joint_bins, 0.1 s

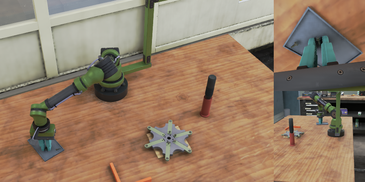R joints 21 58 -59 95 36 72 88, 223 -401 15, 0 0 -100, -45 -89 0, 15. Camera 1294 -541 1290, -65 35 -68, 45 89 3

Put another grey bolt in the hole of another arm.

129 129 128 124 125 131 129 63
